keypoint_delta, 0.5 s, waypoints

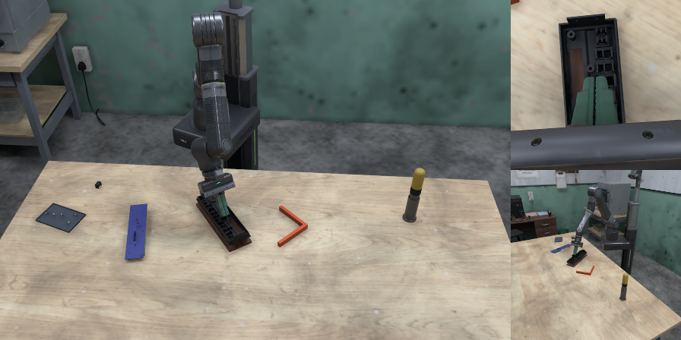R -123 1258 1306, 25 86 -44, -87 0 -49, 0. Base. Camera 1344, -1 64 77, 100 2 0

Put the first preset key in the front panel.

R499510500497499497505499501 B500500500
